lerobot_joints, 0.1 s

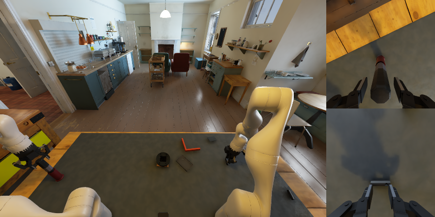R joints -16 33 16 121 -19 28 -55, 389 -497 50, 0 0 -100, -98 20 0, 34. L joints -104 57 -90 92 57 89 128, 271 732 213, 0 0 -100, 91 -42 0, 57. Camera -72 0 843, 82 0 -58, 0 -100 0
{"right_j1.pos": -15.5, "right_j2.pos": 33.3, "right_j3.pos": 16.2, "right_j4.pos": 120.9, "right_j5.pos": -19.1, "right_j6.pos": 28.3, "right_j7.pos": -55.4, "right_grip.pos": 40, "left_j1.pos": -104.3, "left_j2.pos": 57.0, "left_j3.pos": -90.1, "left_j4.pos": 91.7, "left_j5.pos": 57.1, "left_j6.pos": 89.1, "left_j7.pos": 127.6, "left_grip.pos": 66}

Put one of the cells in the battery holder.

{"right_j1.pos": -15.5, "right_j2.pos": 33.6, "right_j3.pos": 16.1, "right_j4.pos": 120.9, "right_j5.pos": -19.3, "right_j6.pos": 28.0, "right_j7.pos": -55.4, "right_grip.pos": 40, "left_j1.pos": -104.3, "left_j2.pos": 56.6, "left_j3.pos": -90.4, "left_j4.pos": 91.2, "left_j5.pos": 56.7, "left_j6.pos": 89.6, "left_j7.pos": 127.9, "left_grip.pos": 66}
